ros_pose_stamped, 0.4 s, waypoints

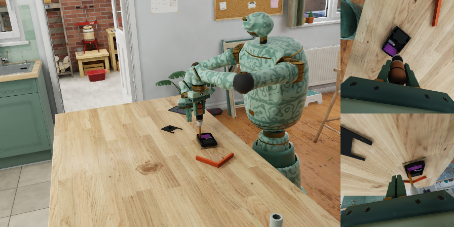R 508 -69 849, 18 64 -75, -96 26 0, 2. L 493 45 928, 0 0 -100, 97 26 0, 35. Base. Camera 1096 1550 1566, -26 -89 -37, -95 31 -6
right_pose: {position: {x: 0.5083, y: -0.0693, z: 0.8487}, orientation: {x: -0.567, y: 0.742, z: 0.216, w: 0.284}}
right_gripper: {position: 0.0018}
left_pose: {position: {x: 0.4929, y: 0.0450, z: 0.9280}, orientation: {x: 0.609, y: 0.793, z: 0.001, w: 0.000}}
left_gripper: {position: 0.0350}
base: {forward: 0.0000, left: 0.0000, turn_left: 0.000}

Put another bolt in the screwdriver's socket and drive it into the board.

right_pose: {position: {x: 0.5092, y: -0.0683, z: 0.8472}, orientation: {x: -0.568, y: 0.742, z: 0.215, w: 0.284}}
right_gripper: {position: 0.0000}
left_pose: {position: {x: 0.4930, y: 0.0456, z: 0.9240}, orientation: {x: 0.609, y: 0.793, z: -0.004, w: 0.001}}
left_gripper: {position: 0.0003}
base: {forward: 0.0000, left: -0.0005, turn_left: 0.000}
